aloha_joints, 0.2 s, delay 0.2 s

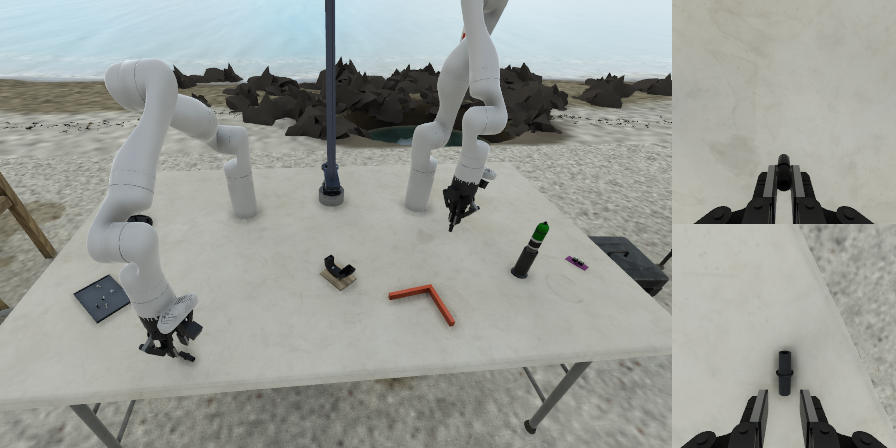R joints -12 52 -8 75 7 53 65, 636 -409 51, 1 1 -100, 88 -47 0, 26. L joints -22 11 -16 137 6 32 66, 302 366 125, 0 1 -100, 91 42 0, 11. Camera 1085 -98 741, -78 9 -62, 9 100 2
[-0.392, 0.197, -0.282, 2.387, 0.113, 0.565, 1.157, 0.13, -0.218, 0.906, -0.141, 1.315, 0.126, 0.925, 1.133, 0.31]

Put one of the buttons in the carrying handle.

[-0.106, 0.247, -0.322, 2.289, 0.136, 0.623, 0.759, 0.00, -0.218, 0.906, -0.142, 1.315, 0.126, 0.924, 1.134, 0.31]
